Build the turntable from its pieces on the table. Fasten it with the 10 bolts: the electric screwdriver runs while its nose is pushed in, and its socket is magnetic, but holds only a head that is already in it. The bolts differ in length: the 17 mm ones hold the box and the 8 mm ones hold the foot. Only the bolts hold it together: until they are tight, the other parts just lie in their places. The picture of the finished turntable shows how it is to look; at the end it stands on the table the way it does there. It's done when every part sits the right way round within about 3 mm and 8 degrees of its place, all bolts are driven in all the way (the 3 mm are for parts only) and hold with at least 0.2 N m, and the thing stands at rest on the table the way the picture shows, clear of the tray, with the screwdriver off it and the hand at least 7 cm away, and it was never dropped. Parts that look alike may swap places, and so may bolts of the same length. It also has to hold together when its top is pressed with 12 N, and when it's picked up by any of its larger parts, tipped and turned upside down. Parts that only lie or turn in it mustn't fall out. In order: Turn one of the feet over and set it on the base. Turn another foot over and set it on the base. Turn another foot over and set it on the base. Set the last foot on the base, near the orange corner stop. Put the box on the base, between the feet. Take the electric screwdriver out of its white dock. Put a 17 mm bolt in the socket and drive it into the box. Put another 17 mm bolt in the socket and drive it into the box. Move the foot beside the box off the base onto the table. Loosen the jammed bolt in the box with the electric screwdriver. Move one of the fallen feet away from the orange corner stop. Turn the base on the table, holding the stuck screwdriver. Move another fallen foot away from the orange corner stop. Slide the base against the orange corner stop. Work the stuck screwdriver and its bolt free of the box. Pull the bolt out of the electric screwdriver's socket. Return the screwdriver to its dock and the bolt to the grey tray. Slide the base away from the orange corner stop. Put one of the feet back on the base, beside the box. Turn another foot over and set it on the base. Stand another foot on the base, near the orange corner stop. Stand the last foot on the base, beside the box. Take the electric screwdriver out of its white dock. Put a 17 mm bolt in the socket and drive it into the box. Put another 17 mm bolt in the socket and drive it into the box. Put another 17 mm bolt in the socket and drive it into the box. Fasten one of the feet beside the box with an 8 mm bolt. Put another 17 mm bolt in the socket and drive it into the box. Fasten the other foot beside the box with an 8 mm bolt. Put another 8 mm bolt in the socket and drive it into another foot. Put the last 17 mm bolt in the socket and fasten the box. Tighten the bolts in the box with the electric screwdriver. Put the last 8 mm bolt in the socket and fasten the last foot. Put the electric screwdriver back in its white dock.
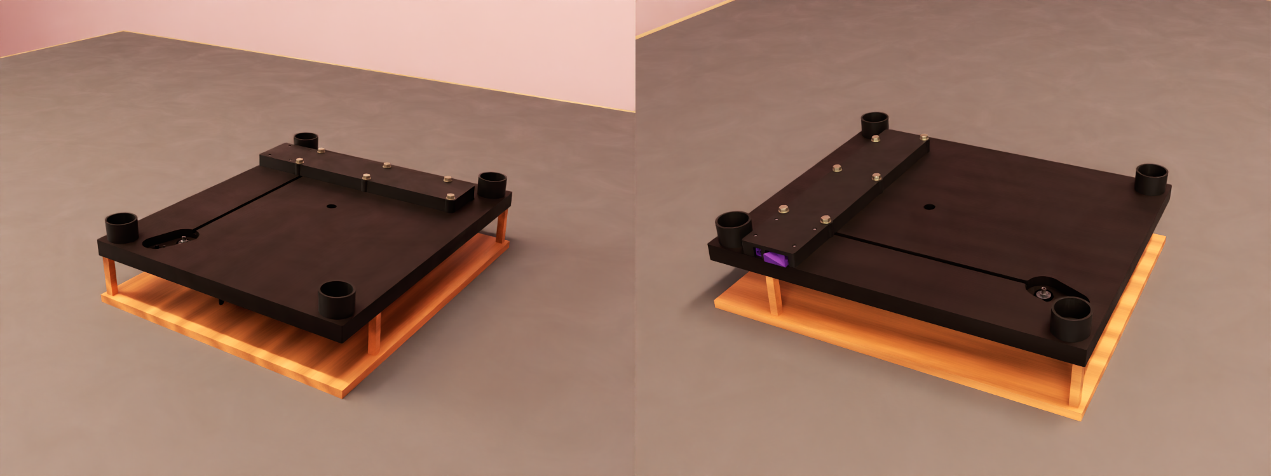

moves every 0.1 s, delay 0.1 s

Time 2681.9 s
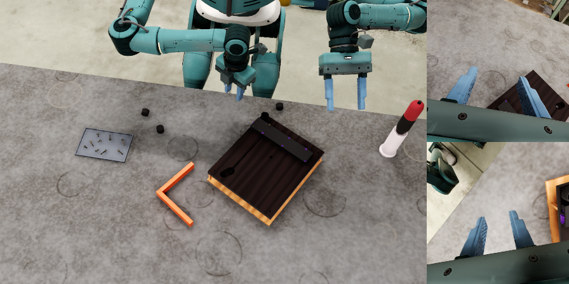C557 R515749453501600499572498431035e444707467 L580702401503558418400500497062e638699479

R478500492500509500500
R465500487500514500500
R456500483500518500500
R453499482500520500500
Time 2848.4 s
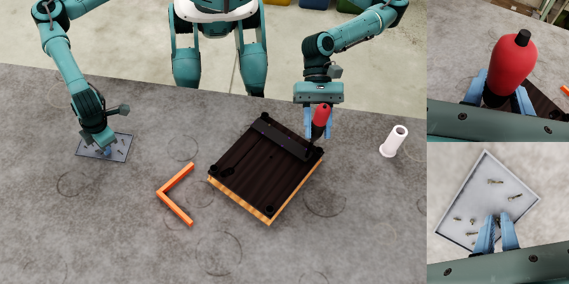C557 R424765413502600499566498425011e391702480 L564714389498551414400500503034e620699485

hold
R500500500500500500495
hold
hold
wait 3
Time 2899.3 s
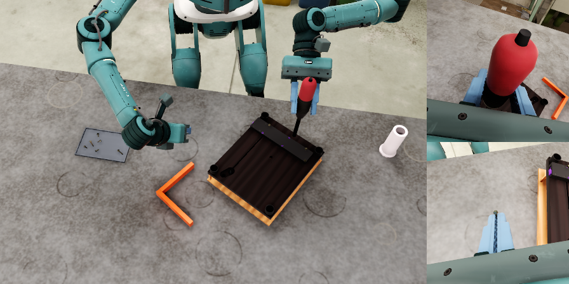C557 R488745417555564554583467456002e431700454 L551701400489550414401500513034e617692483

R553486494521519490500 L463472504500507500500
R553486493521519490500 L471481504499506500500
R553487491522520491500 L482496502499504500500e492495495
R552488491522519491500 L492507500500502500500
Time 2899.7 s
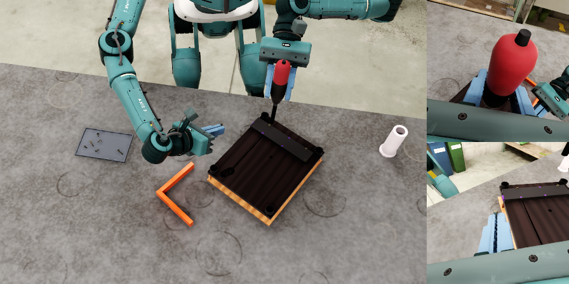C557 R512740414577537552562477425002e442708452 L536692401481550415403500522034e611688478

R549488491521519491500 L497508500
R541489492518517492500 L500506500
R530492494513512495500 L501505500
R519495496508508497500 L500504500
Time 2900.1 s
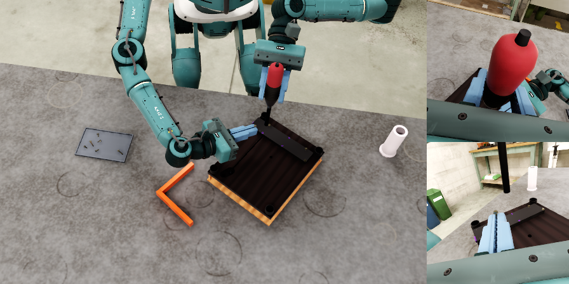C557 R531735411592513538538496408002e447715453 L535695401480550416403500523034e611689478

R508498499
hold
hold
hold
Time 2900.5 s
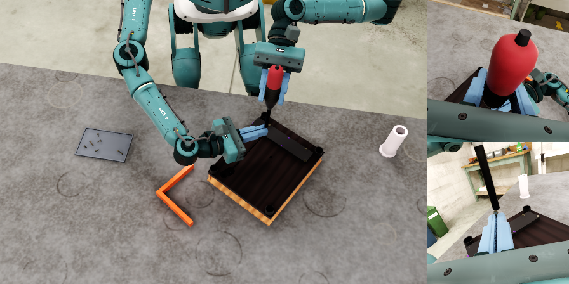C557 R535734411594509534534500406002e446715453 L535696401480550416403500523034e611689478

hold
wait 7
L500501502
L500502503
hold
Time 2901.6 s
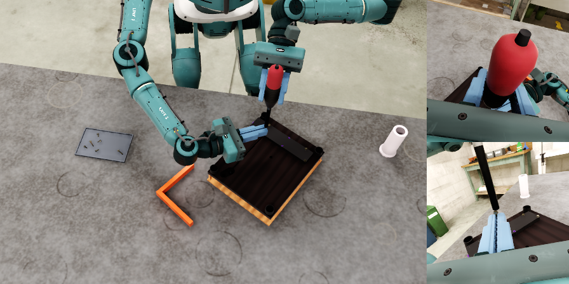C557 R535734411594510534534500406002e446715453 L535697402480550416403500523034e611690478

L500500501
L500500501
L500501501
L500502500
L500502500
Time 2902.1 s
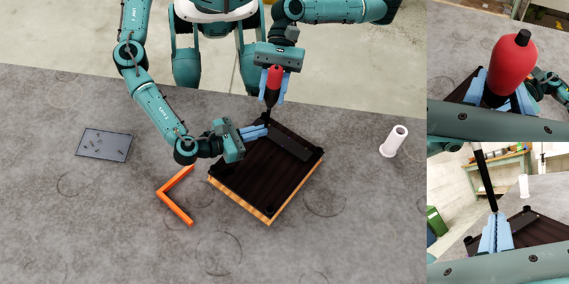C557 R535734411594510534534500406002e446715453 L535697402480550416403500523034e611690478

R500499500
hold
R500498500500500499500
hold
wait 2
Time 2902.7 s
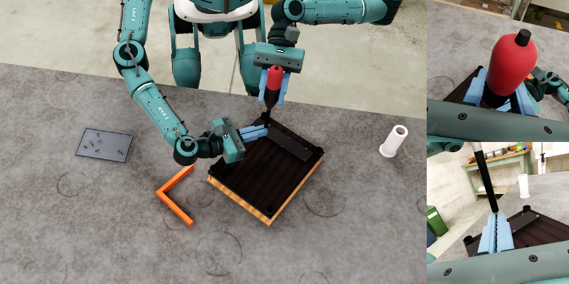C557 R535735411594510534534500406002e446715453 L535698402480550416403500523034e611690478

hold
L500502501
L500504501
L500506500
L500507500
L500507500
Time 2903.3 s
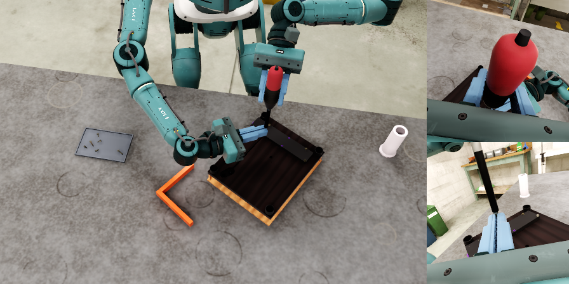C557 R535735411594510534534500406002e446715453 L535699402480549415403500523034e611691478

hold
R500497501501500497500 L500504500
R501498501503500492500 L500503500
R501498501504500490500 L500502500
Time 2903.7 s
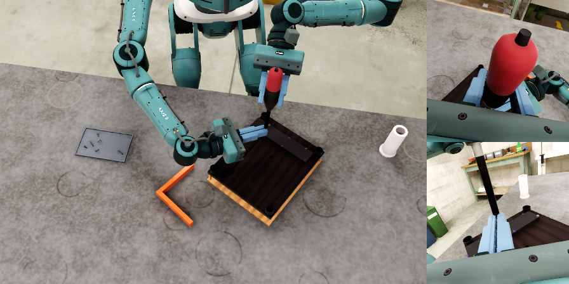C557 R535735411594505534534499406002e447717454 L535700402480549415403500523034e612691478

L500499500
L499497500
L499498500
hold
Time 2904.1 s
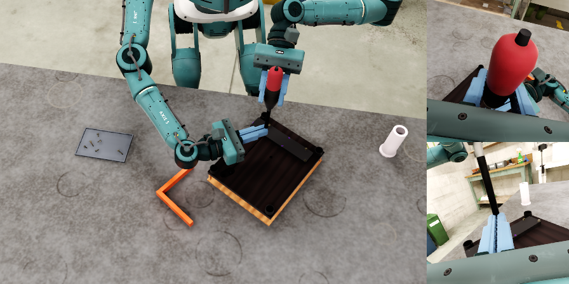C557 R535734411594500534534500406002e448719454 L535699402480550416403500523034e611691478

L500500500
hold
hold
hold
hold
hold
hold
R500499500
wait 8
R500500500500500500514
R500500500500500500509
hold
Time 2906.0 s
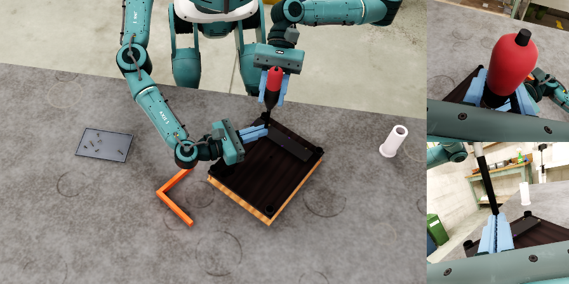C557 R535734411594500534534500406007e448719454 L535699402480550416403500523034e611691478

hold
hold
hold
R497500499 L500496500
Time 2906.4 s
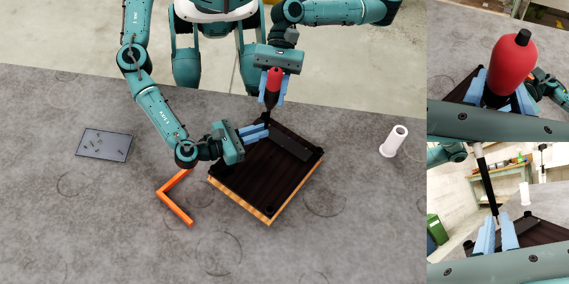C557 R535734411594500534534500406011e448719454 L535699402480550416403500523034e611691478

R488501496 L500487500
R481503492499501503500 L500483502
R486508491497506513500 L500500512
R495512493496510522500e469474498 L501520521500501500500
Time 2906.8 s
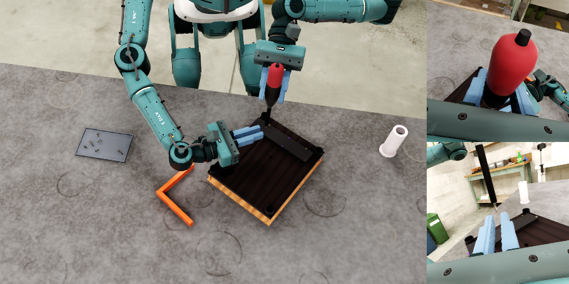C557 R530735408595504532532500405011e443717454 L535695403480550416403500523034e612690479

R501515495495512527500 L502530522
R504517496494513529500 L501529518
R504517496494513529500 L500524510
R504515496494512527500 L500516504e503505502
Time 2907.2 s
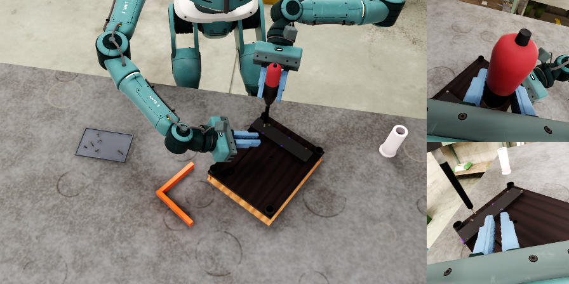C557 R530741407591539516516502401011e436705453 L535706411479550416403500524034e615695481

R506515498495510522500 L500510501
R509516499497507515500 L500506501
R511517500499504508500 L500506501
R512513500 L500505500
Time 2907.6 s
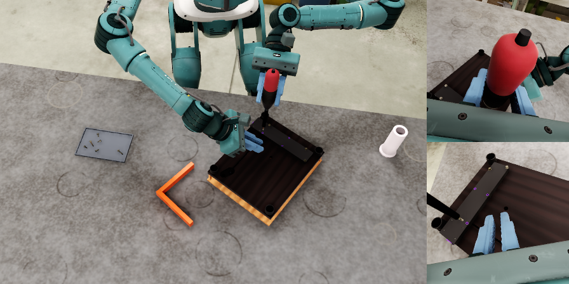C557 R534749406573568499500498400011e442690452 L535712412479550416403500524034e616697482

R508510500 L500505501
R504507500 L500504501
R501505500
R500505500 L501500500
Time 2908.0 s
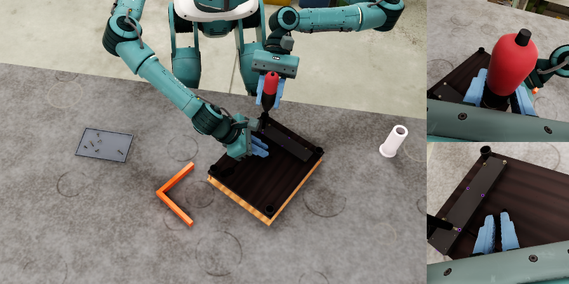C557 R537753405572569498499498400011e445692452 L535714412479550416403500524034e616698482

hold
hold
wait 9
L500500500
L499502500
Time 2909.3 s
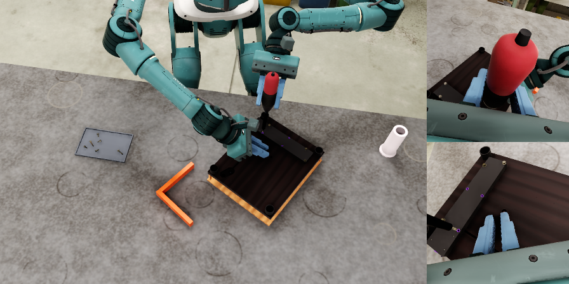C557 R537753405573568498499498400011e445693452 L536714412479550416403500524034e616698482

L499503500
L500503500
L500502500
L500502500
